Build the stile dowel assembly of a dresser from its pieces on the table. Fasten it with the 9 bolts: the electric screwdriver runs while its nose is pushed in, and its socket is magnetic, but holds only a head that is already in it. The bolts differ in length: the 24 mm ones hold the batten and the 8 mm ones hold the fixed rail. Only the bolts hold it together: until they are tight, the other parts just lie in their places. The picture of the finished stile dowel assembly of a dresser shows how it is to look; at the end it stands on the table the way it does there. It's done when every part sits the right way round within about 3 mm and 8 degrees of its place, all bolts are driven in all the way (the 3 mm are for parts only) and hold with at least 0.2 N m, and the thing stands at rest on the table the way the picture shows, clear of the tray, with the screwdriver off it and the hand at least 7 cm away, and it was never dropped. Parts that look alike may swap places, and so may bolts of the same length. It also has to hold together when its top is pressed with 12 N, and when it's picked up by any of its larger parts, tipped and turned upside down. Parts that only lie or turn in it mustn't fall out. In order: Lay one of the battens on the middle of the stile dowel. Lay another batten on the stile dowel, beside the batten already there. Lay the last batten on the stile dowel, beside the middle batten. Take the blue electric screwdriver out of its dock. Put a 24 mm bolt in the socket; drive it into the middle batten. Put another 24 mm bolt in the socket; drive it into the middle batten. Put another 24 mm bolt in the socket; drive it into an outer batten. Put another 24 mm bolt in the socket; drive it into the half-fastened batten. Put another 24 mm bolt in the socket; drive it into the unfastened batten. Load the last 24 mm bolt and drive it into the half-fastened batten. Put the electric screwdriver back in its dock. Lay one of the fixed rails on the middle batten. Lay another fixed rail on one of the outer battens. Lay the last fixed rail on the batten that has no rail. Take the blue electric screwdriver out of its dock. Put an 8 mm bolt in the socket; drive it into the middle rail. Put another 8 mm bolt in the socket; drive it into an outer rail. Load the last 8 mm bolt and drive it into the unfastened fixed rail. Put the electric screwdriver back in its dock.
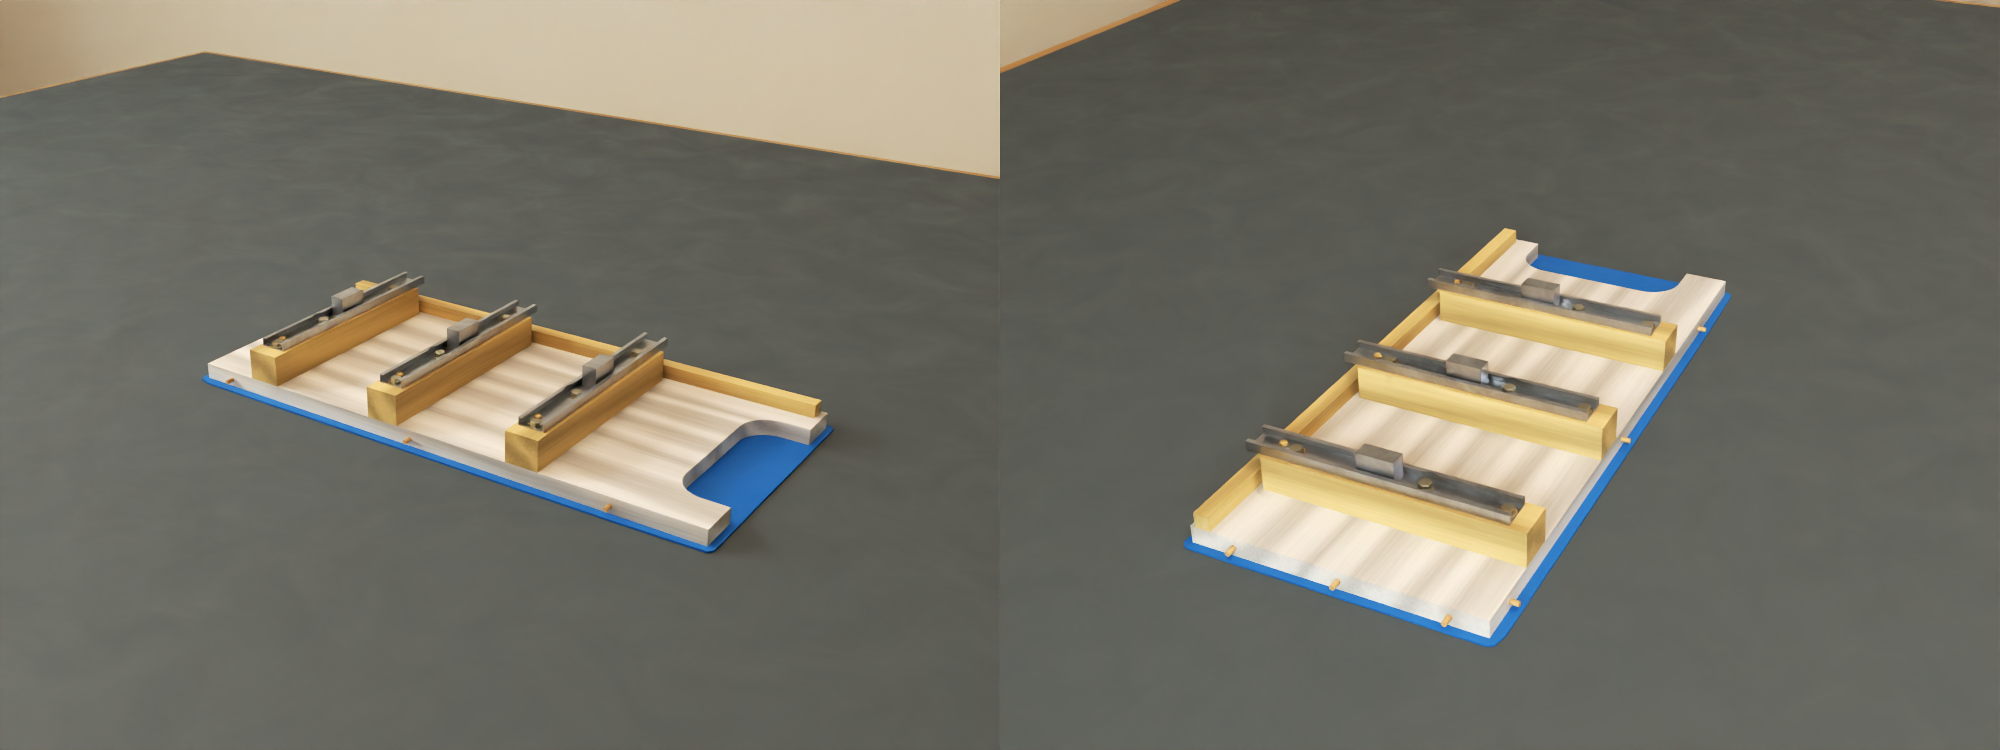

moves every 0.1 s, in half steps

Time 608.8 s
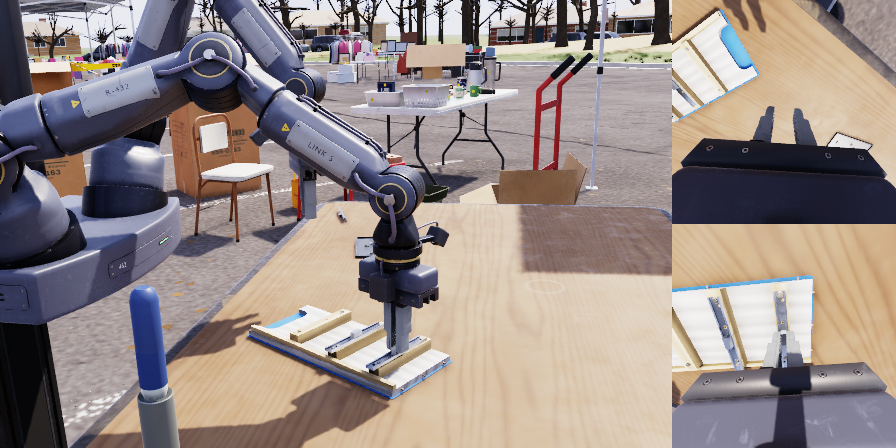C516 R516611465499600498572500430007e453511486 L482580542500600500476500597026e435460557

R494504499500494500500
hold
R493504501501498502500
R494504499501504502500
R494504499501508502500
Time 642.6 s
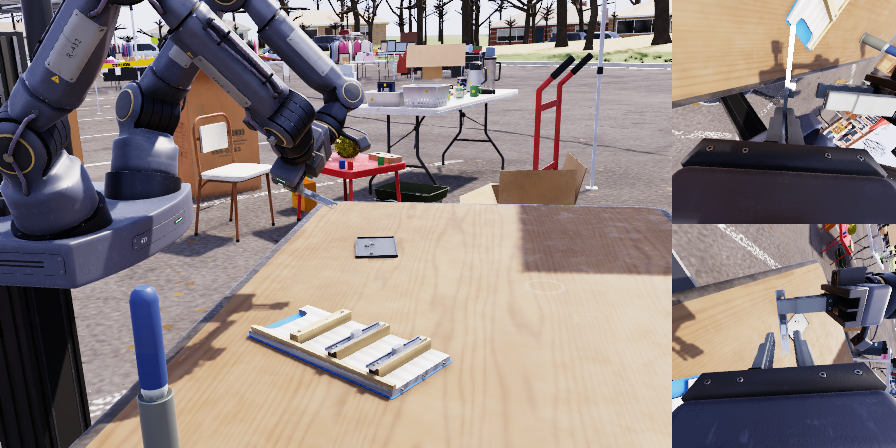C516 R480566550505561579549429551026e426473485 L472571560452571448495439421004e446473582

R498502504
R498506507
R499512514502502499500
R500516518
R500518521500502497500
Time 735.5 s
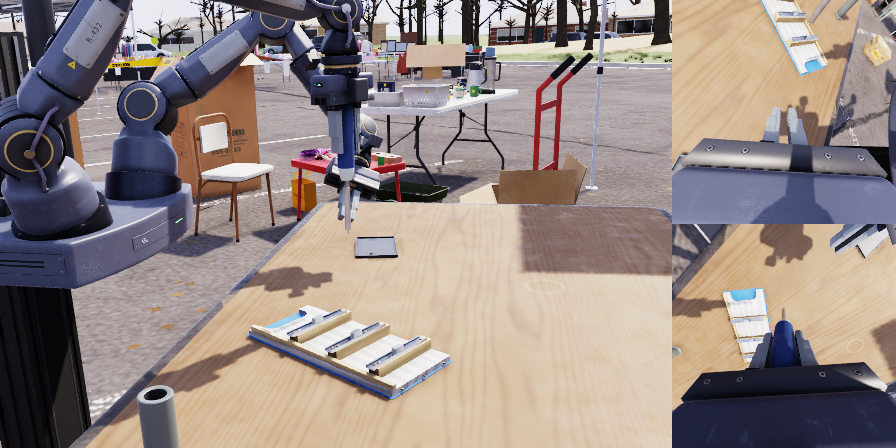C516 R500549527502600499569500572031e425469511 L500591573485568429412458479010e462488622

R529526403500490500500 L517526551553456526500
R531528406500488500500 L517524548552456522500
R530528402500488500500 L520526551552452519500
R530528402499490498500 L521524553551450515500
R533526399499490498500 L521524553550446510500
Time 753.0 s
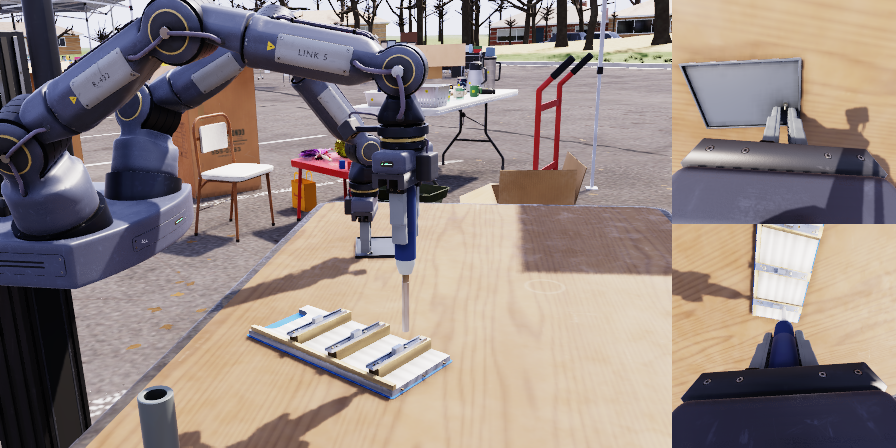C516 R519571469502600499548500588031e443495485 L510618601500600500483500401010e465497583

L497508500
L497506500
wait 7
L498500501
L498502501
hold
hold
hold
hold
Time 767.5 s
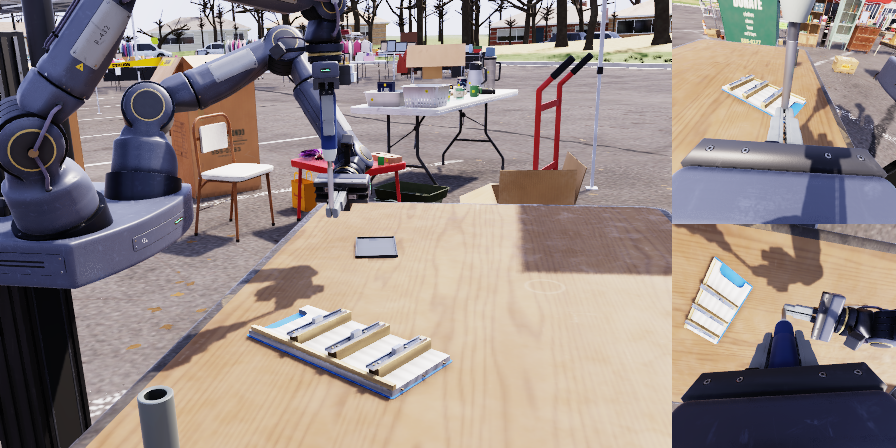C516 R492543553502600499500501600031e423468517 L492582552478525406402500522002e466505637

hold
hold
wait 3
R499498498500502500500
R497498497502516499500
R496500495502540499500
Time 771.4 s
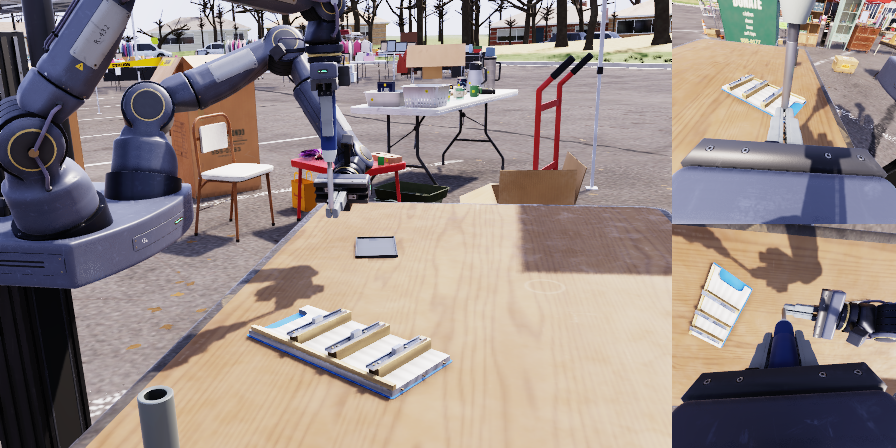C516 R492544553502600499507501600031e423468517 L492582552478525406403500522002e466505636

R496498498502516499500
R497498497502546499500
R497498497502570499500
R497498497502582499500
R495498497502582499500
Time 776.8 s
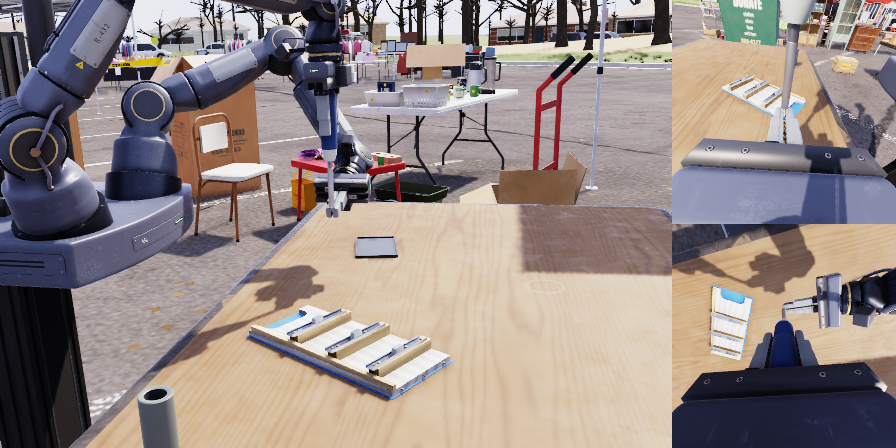C516 R492544553502600498535502594031e422468520 L492582553478525406402500522002e466505637

R500498503502420499500
R498498501502452499500
R498498501503488497500
hold
hold
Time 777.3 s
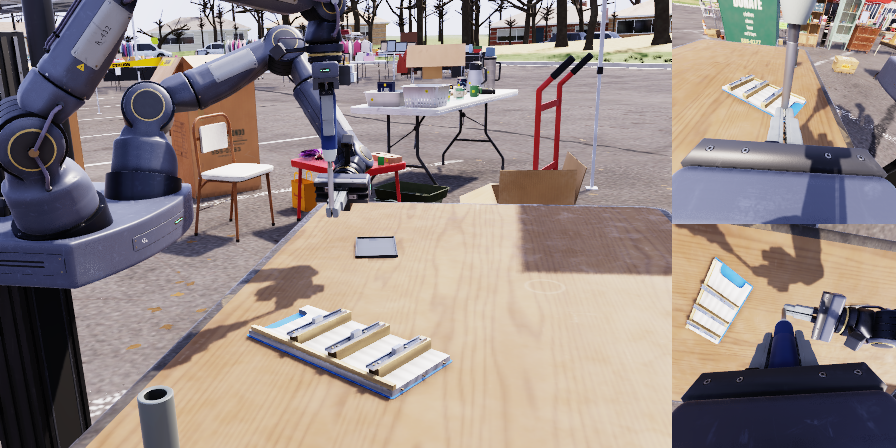C516 R492544553502600498501502600031e423468518 L492582553478525406402500522002e466505637

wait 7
R499494498504502499500
R499490498
R497488500503508497500
R497484503502514499500
R498482501502520499500
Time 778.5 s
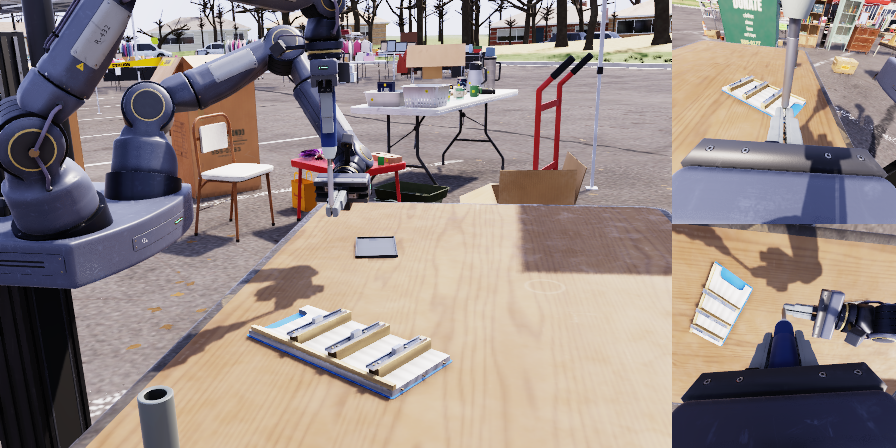C516 R492542553502600498506502600031e423468518 L492581553478524405403500522002e466505637

R499482498504524499500
R498486494502524499500
R496488495500518500500
R496492498500510500500 L497500500
hold
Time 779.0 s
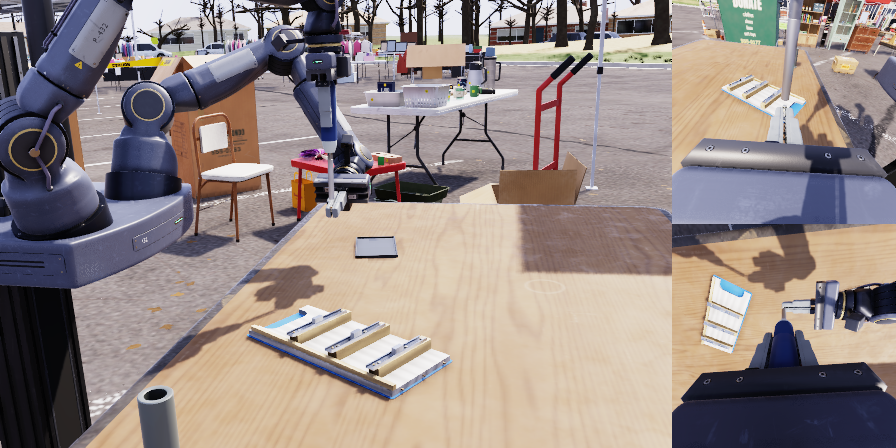C516 R492540553502600499522500598031e422467518 L492582552478525406403500522002e466505636

hold
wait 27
R496502495500516500500
R494508492500542500500
R494512492502564499500
R496510495502572499500
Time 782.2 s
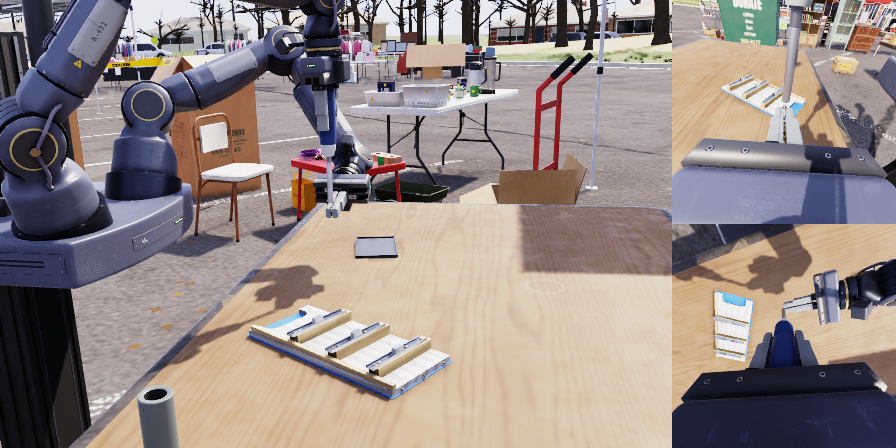C516 R492542553502600499547500588031e421467520 L492582552478525406403500522002e466505637

R495506497502568499500
R496504498502558499500
R497502497502538499500
hold
hold
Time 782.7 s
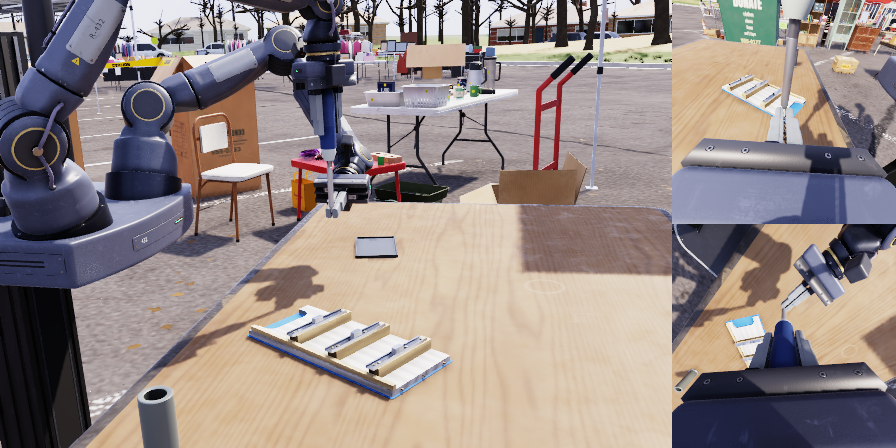C516 R492543552502600499579499561031e420467522 L492582553478525406402500522002e466505637

hold
R496496498500500500500
hold
hold
R497498500
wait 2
R497500500
hold
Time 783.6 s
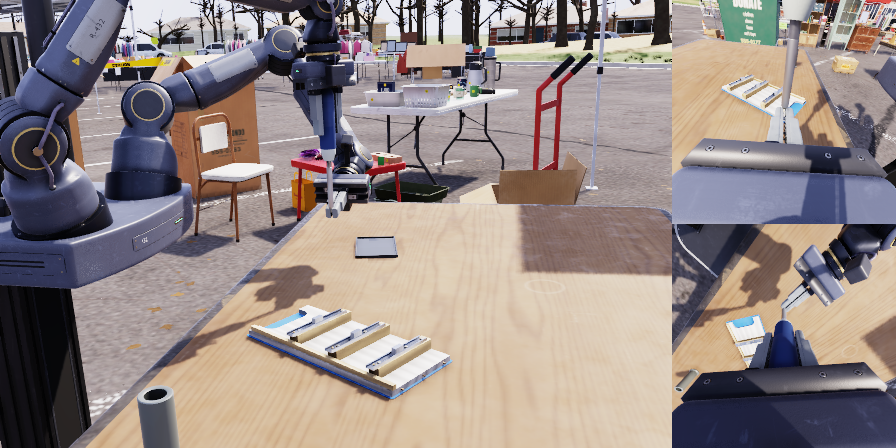C516 R492543552502600499579499562031e420467522 L492582553478525406403500522002e466505637

hold
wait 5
R496498498500488500500
R499498498500464500500
R499498498500446500500
R500498500498438501500
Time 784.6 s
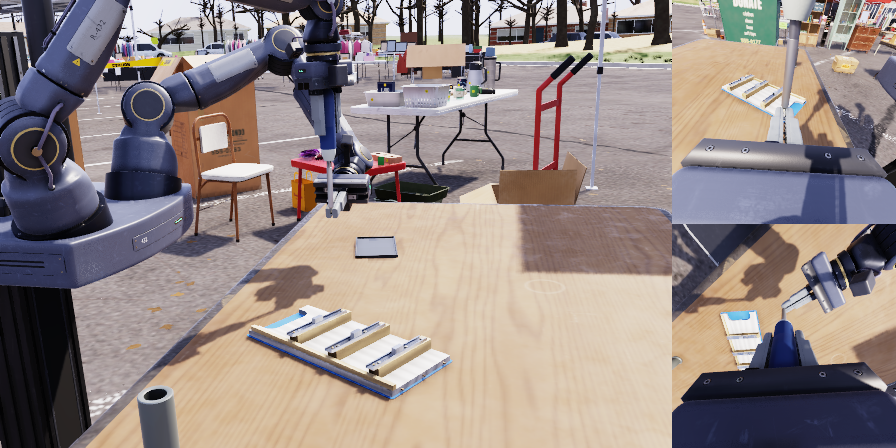C516 R492543553502600499564500577031e421467521 L492582552478525406402500522002e466505636

R498498501500438500500
R497500503500436500500
R497498503500438500500
R497498503500438500500
R496500501500438500500
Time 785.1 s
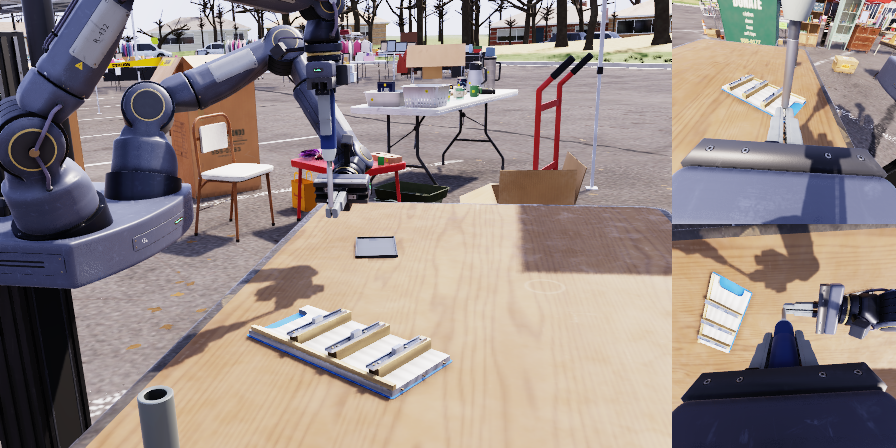C516 R492543553502600498513501599031e423468518 L492582553478525406403500522002e466505637

R497500500500436500500
R497498500500436500500
R498496501500438500500
R497496500500460500500
R497496500501506502500
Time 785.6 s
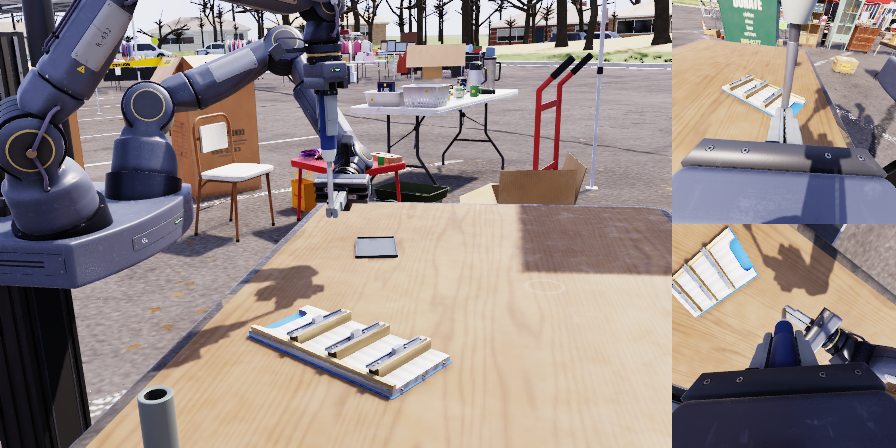C516 R492544553502600499462502593031e424469515 L492582553478525406402500522001e466505637

R499498498503546500500
R497498497503562500500
R497498497502564499500
R496498498502564499500
R497498497502564499500
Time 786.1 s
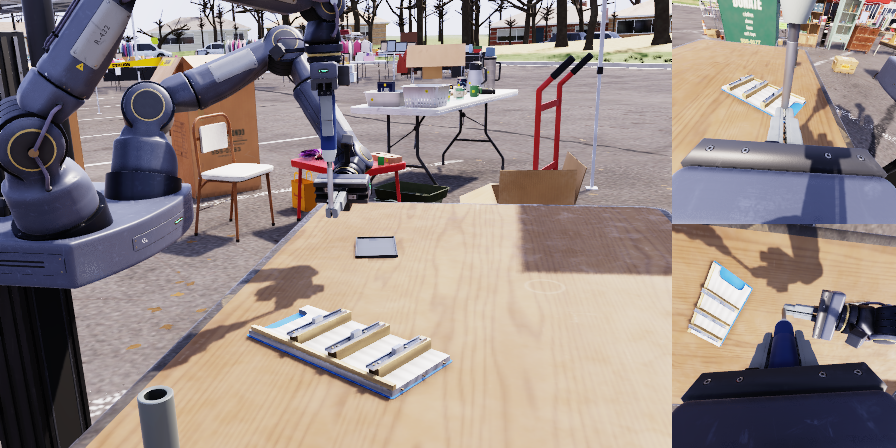C516 R492544553502600499511501599031e423468518 L492582553478525406403500522001e466505637

R497498497503562497500
R497498497504562499500
R497496497503564500500
R496498498502562499500
R496498498502564499500
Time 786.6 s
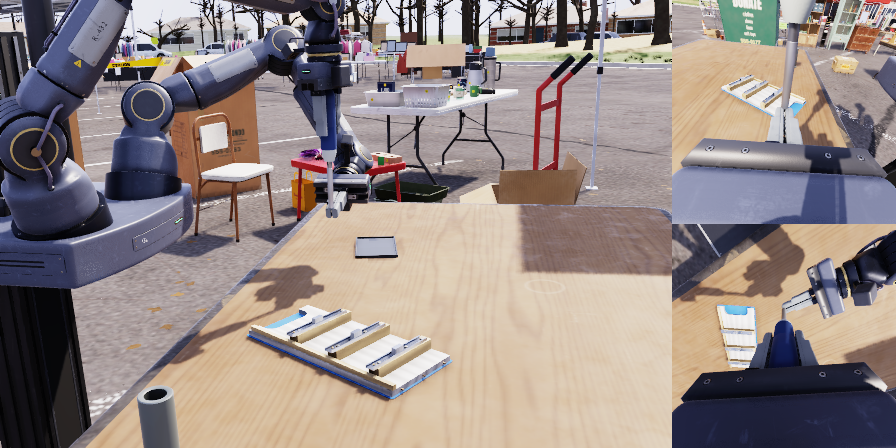C516 R492544553502600499563500578031e421467521 L492582553478525406403500522001e466505637

R496498498502548499500
R497498497502520499500
R497498497502498499500
hold
hold
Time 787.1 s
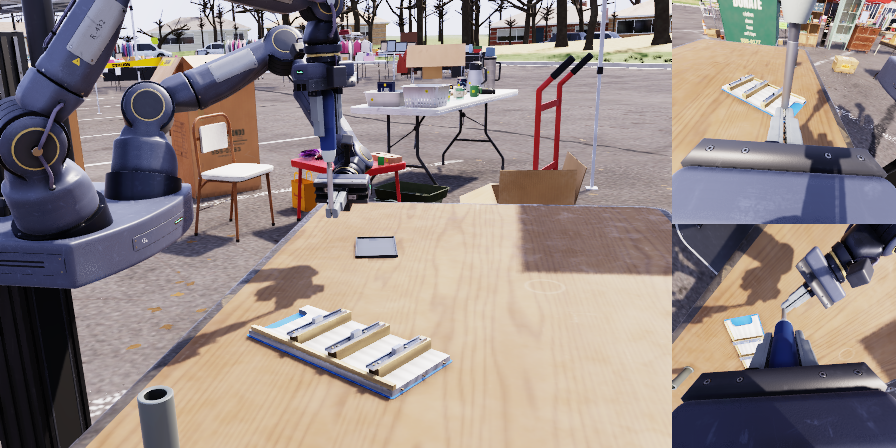C516 R492544552502600499576499565031e420467522 L492582552478525406403500522002e466505636

R497498500
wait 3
R499498498500498500500
R497498500500472500500
R498498501500440500500
R498498501500422500500
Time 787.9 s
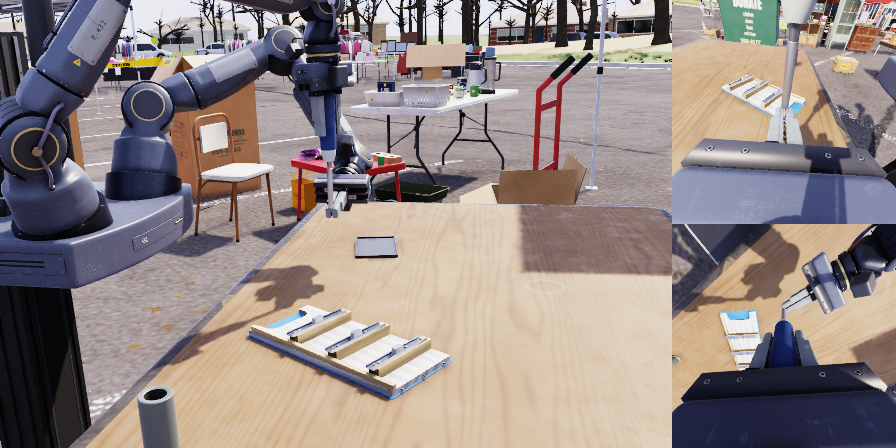C516 R492544553502600498562500579031e421467521 L492582553478525406402500522002e466505637

R498498501500418500500
R498498501500418500500
R497498503500418500500
R498498501500448500500
R497498500500484500500
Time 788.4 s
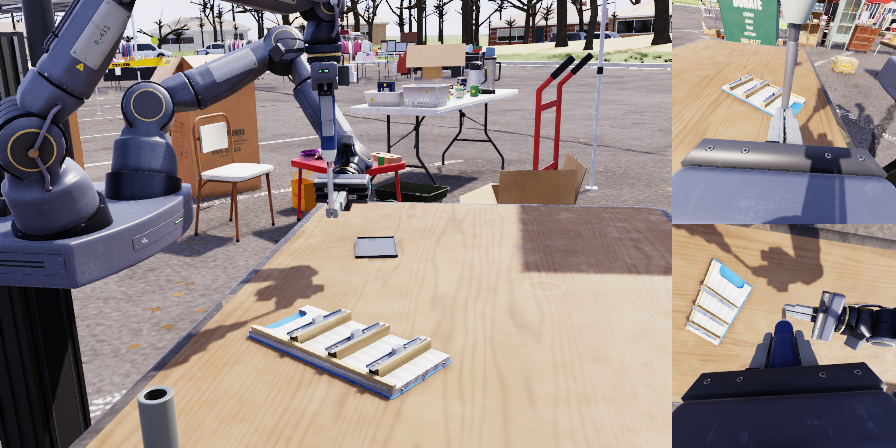C516 R492544553502600499500501600031e423468517 L492582553478525406402500522001e466505637

R497498500502504499500
hold
hold
hold
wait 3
R497498497503506500500
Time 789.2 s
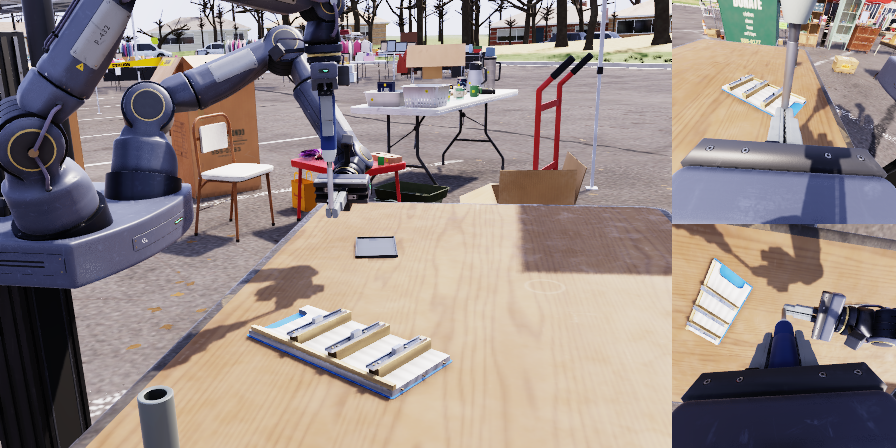C516 R492544553502600499502501600031e423468517 L492582553478525406402500522001e466505637

R497498497503528500500
R498498494502550499500
R496498495502562499500
R497498497502562499500
R497500497502564499500
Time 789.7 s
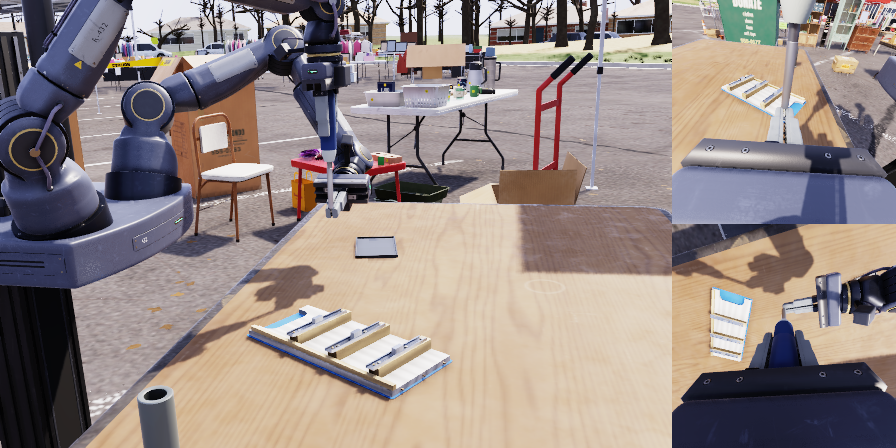C516 R492544553502600499542500591031e422467519 L492582552478525406403500522002e466505636

R496500498502562499500
R495500497502564499500
R495498497502562499500
R495498497503564500500
R495498497503564500500
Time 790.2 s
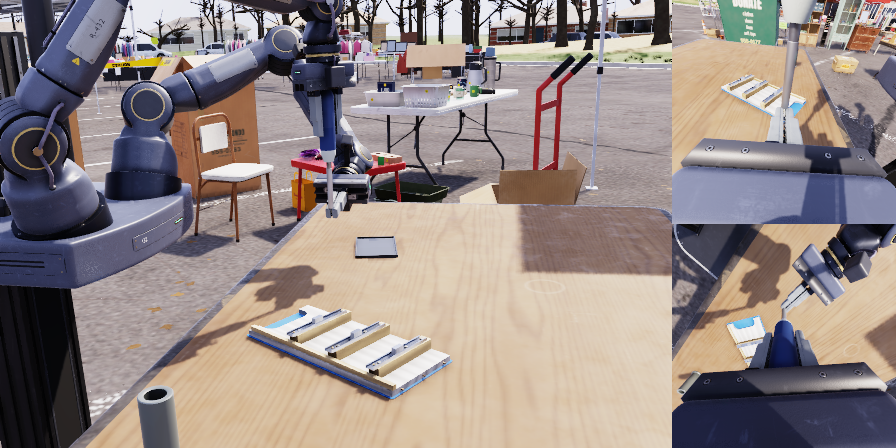C516 R492544552502600499580499560031e420467523 L492582552478525406403500522002e466505636

R496498498502564499500 L499496498
R496498498502552499500
R497500497500508500500
R499500498500464500500
R500500497498440501500
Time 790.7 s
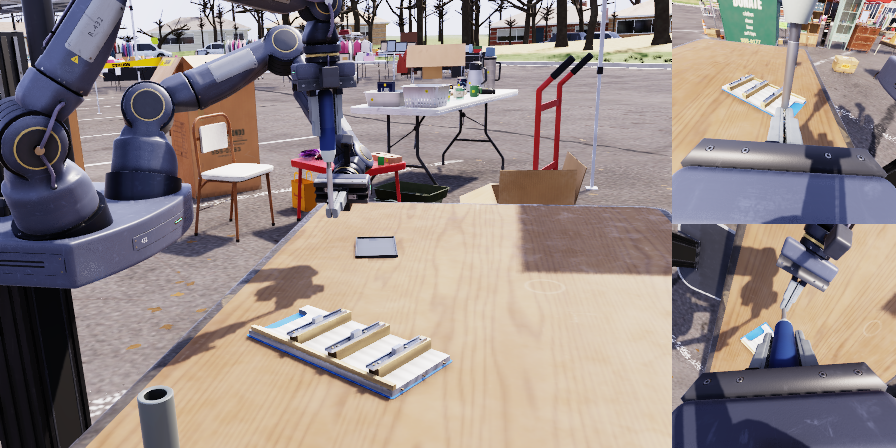C516 R492544552503600499593498536031e419466524 L492582553478525406402500522001e466505636

R499500498498436501500
R499500498498436501500
R497500500500436500500
R498500501500438500500
R498500501500436500500
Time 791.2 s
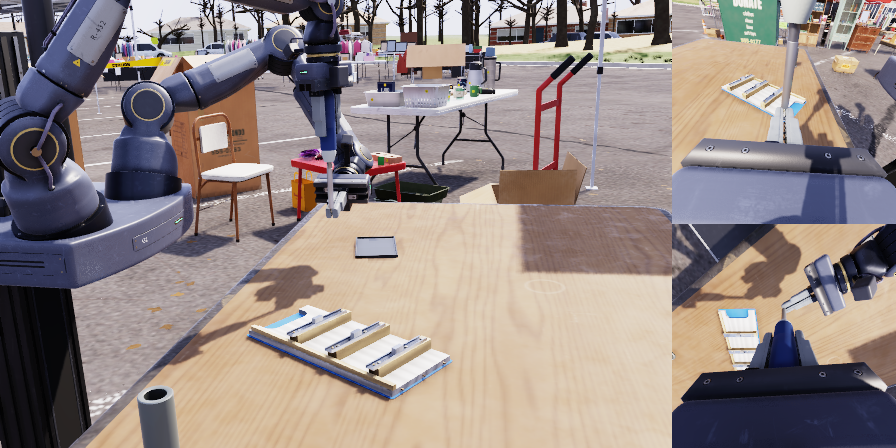C516 R492544552502600499559499581031e421467520 L492582552478525406402500522002e466505636

R498500501498438501500
R498500501500436500500
R497502500500436500500
R497502500500444500500
hold
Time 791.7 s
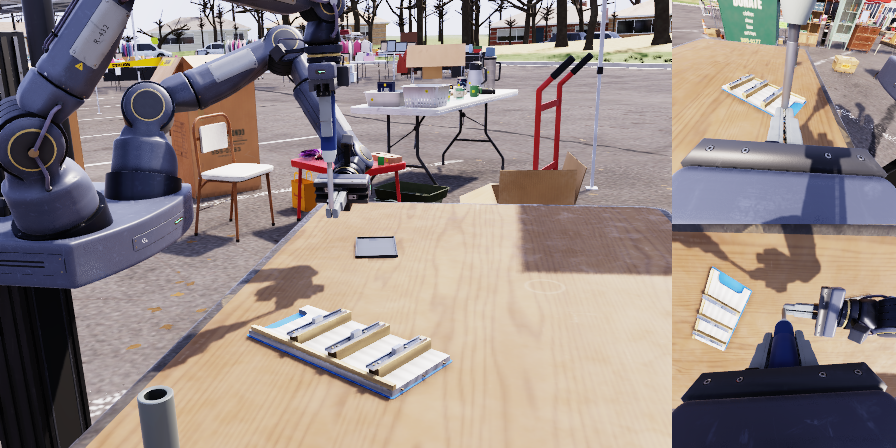C516 R492544553502600499508501600031e423468517 L492582553478525406402500522001e466505636

R497500500500498500500
hold
hold
hold
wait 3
R497500500500506500500
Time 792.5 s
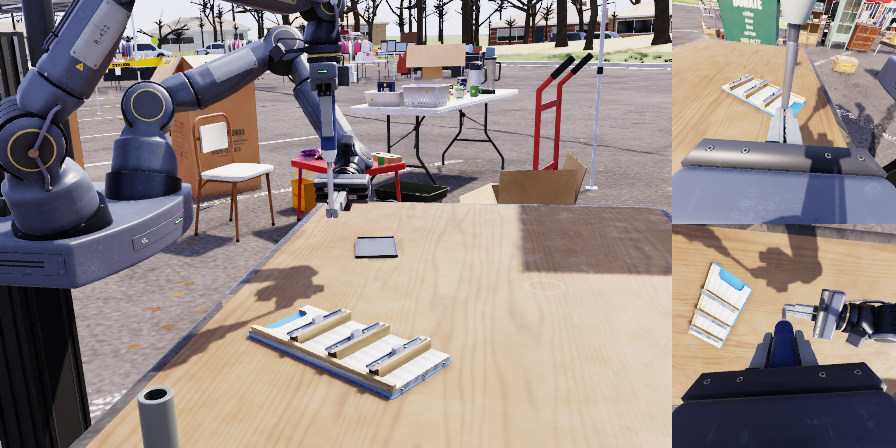C516 R492544553502600499506501600031e423468517 L492582552478525406403500522001e466505636

R496500498502532499500
R497500497502562499500
R497498497503580500500
R497498497503582500500
R495500497502582499500
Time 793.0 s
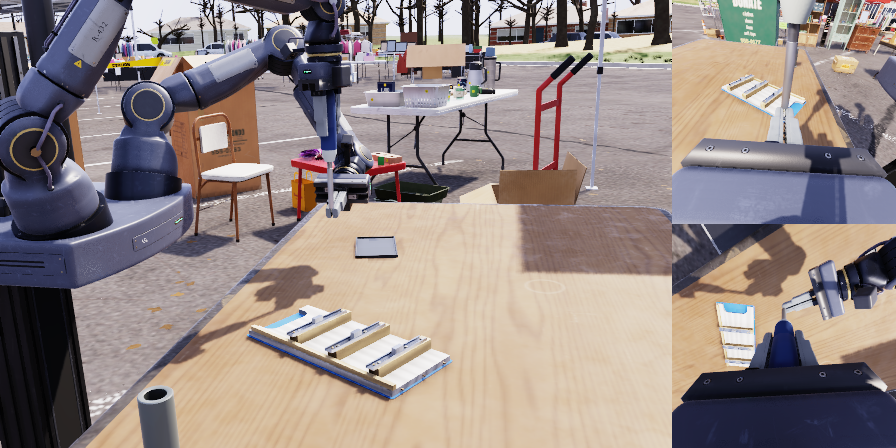C516 R492544553502600499555500584031e422467520 L492582552478525406403500522002e466505636

R495500497502578499500
R495498497502548499500
R496498498502512499500
hold
hold
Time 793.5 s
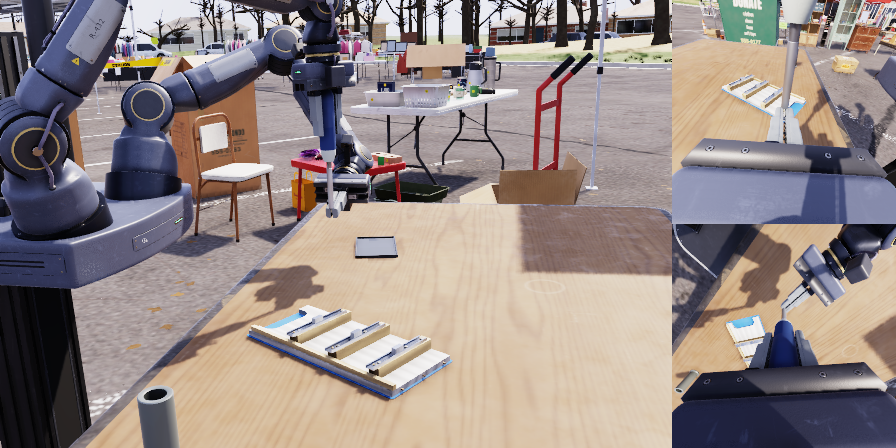C516 R492544552503600499579499561031e420466522 L492582552478525406402500522002e466505636

hold
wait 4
R499498498500484500500
R499498498498460501500
R500500500498442501500
R501500502500438500500
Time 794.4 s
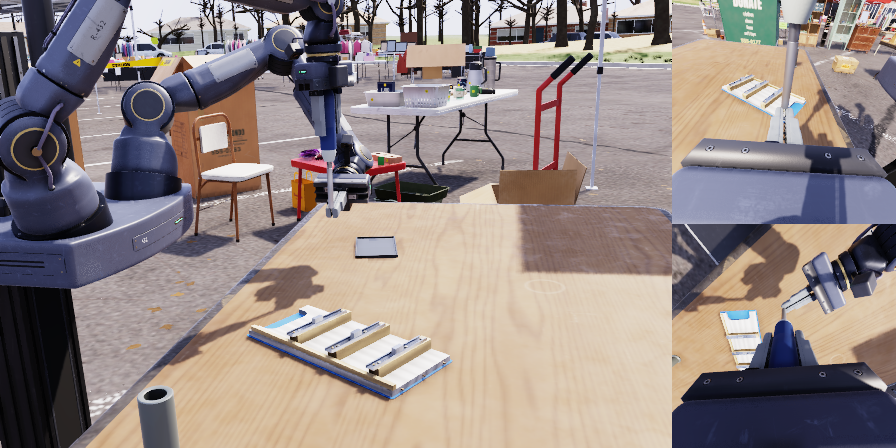C516 R492544553502600499562500578031e421467521 L492582552478525406402500522002e466505636

R500498503500436500500
R498498504500436500500
R497498503500436500500
R496498501500438500500
R496498501500438500500
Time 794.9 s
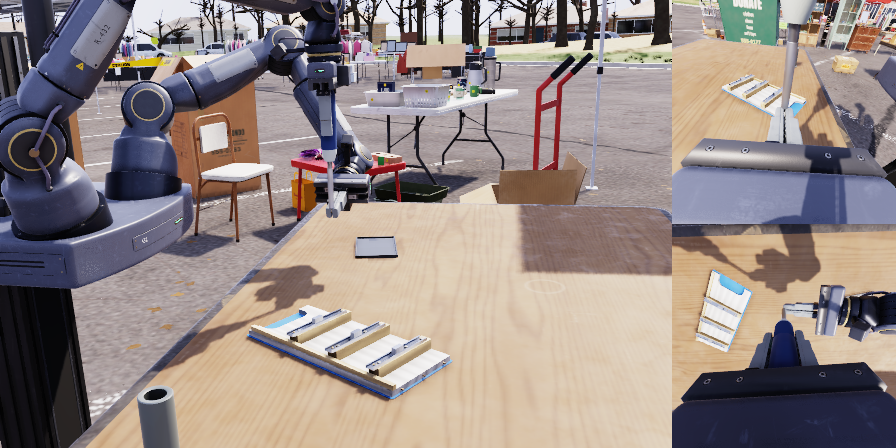C516 R492544553502600498516502599031e423468518 L492582553478525406402500522001e466505637

R497500500500438500500
R497500500500436500500
R497500500501436502500
R497500500503470500500
R497500500502518499500
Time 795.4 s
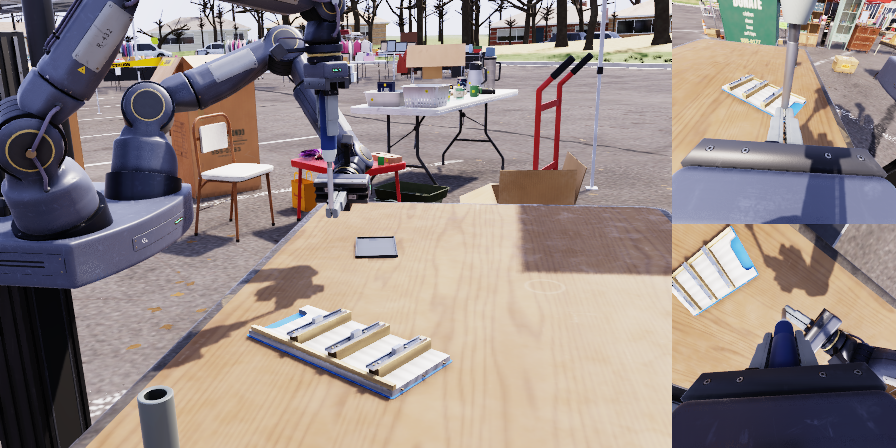C516 R492544553502600499462502592031e425469514 L492582553478525406402500522002e466505636

R497500500502552499500
R497500497503562500500
R497500497504564499500
R497500497504564499500
R496500498502564499500
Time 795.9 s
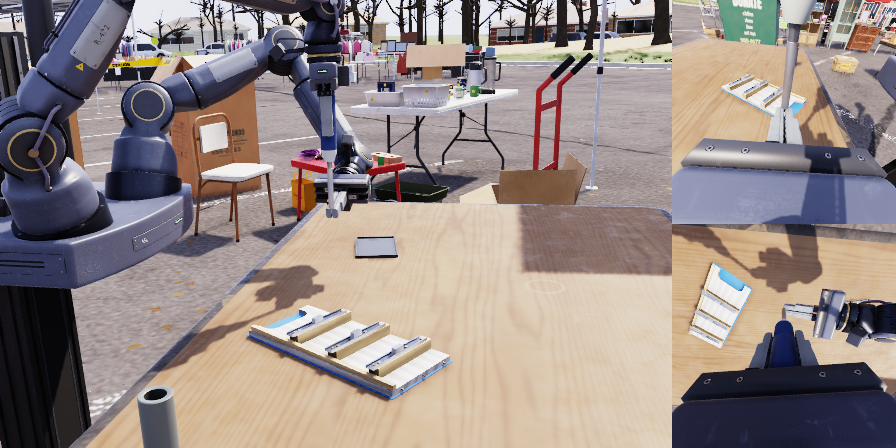C516 R492544553502600499513501599031e423468517 L492582553478525406403500522001e466505636

R497500500502564499500
R496500498503564500500
R497500497504562499500
R497500497504562499500
R496500498504564499500
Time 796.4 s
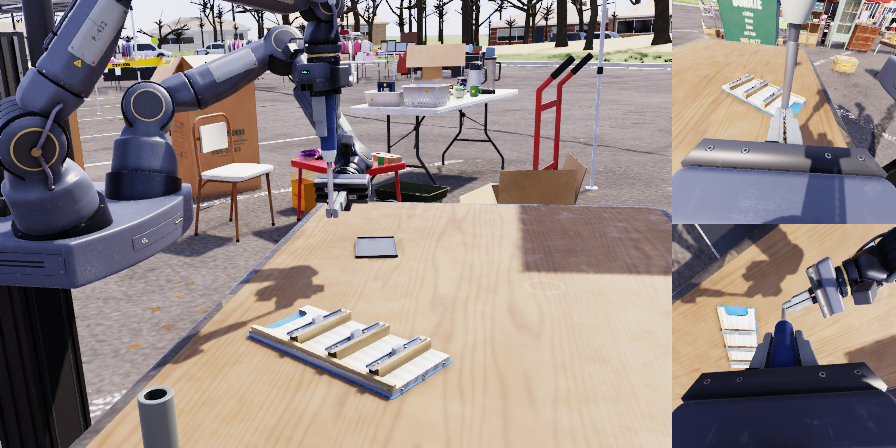C516 R492544553502600499564500577031e421467521 L492582553478525406403500522002e466505636

R496500498502544499500
R497500500502512499500
hold
hold
R497500500502496499500
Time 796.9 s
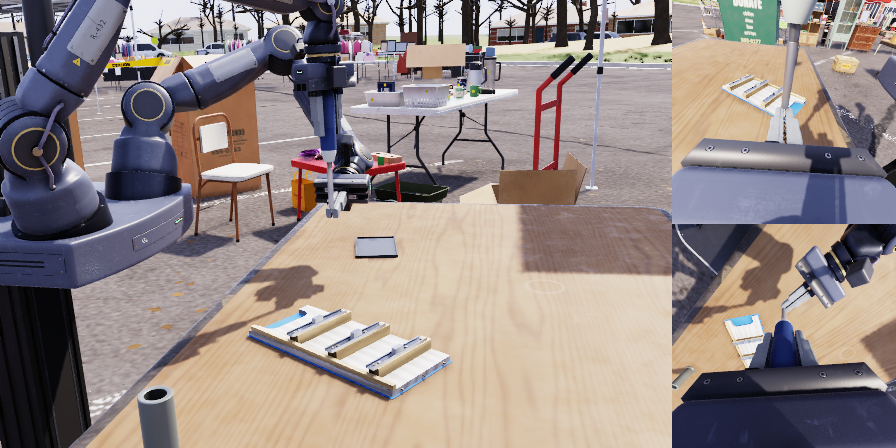C516 R492544553502600498576499564031e420467522 L492582553478525406402500522002e466505636

hold
hold
hold
hold
R497498500501480502500
R498496501500450500500
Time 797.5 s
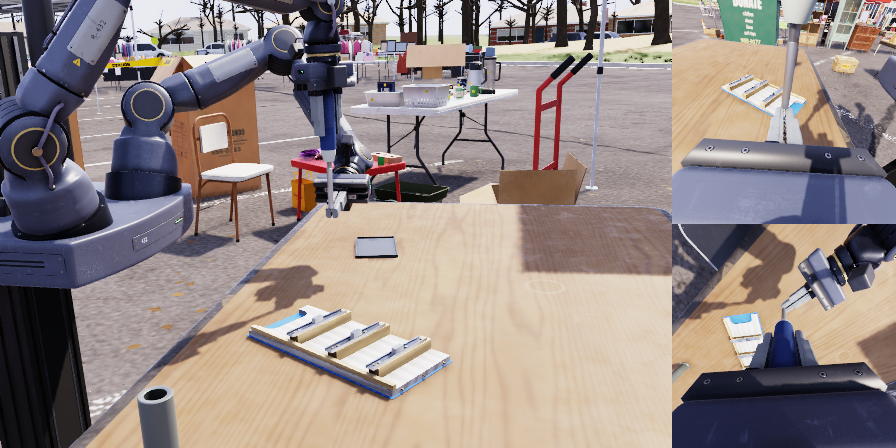C516 R492544553502600498573500568031e420467522 L492582553478525406403500522002e466505636

R500496503500426500500
R498496501500416500500
R498498501501416502500
R498498501501418502500
R498498501500438500500
